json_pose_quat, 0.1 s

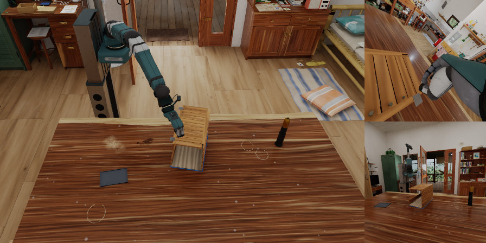R 486 -683 246, 10 -10 -99, 48 -87 14, 0, tips 18 40 106, 19 52 108, 7 44 72. Base. Camera 514 -1670 1282, -1 73 -69, 100 2 1
{"arm": {"position": [0.486, -0.683, 0.246], "rotation": [0.063, 0.966, 0.249, 0.033], "gripper": 0.000, "thumb": [0.018, 0.040, 0.106], "index": [0.019, 0.052, 0.108], "middle": [0.007, 0.044, 0.072]}, "base": [0.000, 0.000, 0.000]}

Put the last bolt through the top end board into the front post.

{"arm": {"position": [0.485, -0.685, 0.244], "rotation": [0.062, 0.966, 0.249, 0.032], "thumb": [0.017, 0.040, 0.106], "index": [0.019, 0.051, 0.107], "middle": [0.007, 0.044, 0.071]}, "base": [-0.005, 0.000, 0.006]}
